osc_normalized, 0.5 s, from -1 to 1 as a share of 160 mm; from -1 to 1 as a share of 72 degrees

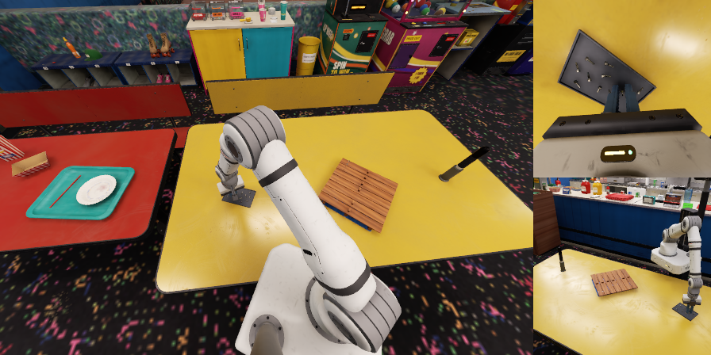R 331 494 18, 6 7 -100, -75 66 0, 11. Base. Head 22 55. Camera -10 178 785, 53 22 -82, 38 -92 0

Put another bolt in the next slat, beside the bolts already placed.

[-0.004, -0.001, -0.022, 0.000, 0.000, 0.000, 1.00, 0.000, 0.000, 0.000, 0.000, 0.000]
